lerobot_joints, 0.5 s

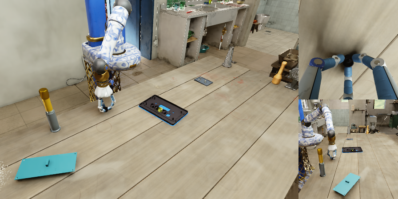R joints 18 55 -31 94 39 42 -69, 443 -321 23, 0 1 -100, 100 0 0, 21, tips 0 -18 146, 16 9 146, -16 9 146. Torso joints 530. Base. Camera 1226 -725 679, -60 56 -57, 66 75 4
{"j1.pos": 18.1, "j2.pos": 55.3, "j3.pos": -31.1, "j4.pos": 94.2, "j5.pos": 39.4, "j6.pos": 42.0, "j7.pos": -68.7, "grip.pos": 15, "thumb_x.pos": 0.0, "thumb_y.pos": -17.9, "thumb_z.pos": 145.9, "index_x.pos": 15.7, "index_y.pos": 9.2, "index_z.pos": 146.1, "middle_x.pos": -16.4, "middle_y.pos": 9.2, "middle_z.pos": 146.0, "t1.pos": 530.2, "forward.pos": 0.0, "left.pos": 0.0, "turn_left.pos": 0.0}

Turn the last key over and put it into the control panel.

{"j1.pos": 18.1, "j2.pos": 55.3, "j3.pos": -31.1, "j4.pos": 94.2, "j5.pos": 39.5, "j6.pos": 42.0, "j7.pos": -68.7, "grip.pos": 3, "thumb_x.pos": 0.0, "thumb_y.pos": -9.9, "thumb_z.pos": 142.2, "index_x.pos": 6.4, "index_y.pos": 3.1, "index_z.pos": 141.6, "middle_x.pos": -6.8, "middle_y.pos": 4.5, "middle_z.pos": 141.0, "t1.pos": 530.2, "forward.pos": 0.0, "left.pos": 0.0, "turn_left.pos": 0.0}
